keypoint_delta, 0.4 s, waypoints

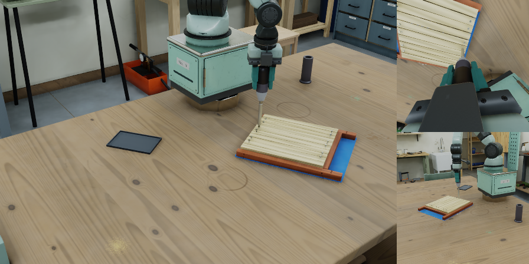R 195 595 1316, 0 100 1, -100 0 -2, 36. Camera 778, 0 50 87, 100 0 0

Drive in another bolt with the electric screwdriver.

R500502499489501500509501501
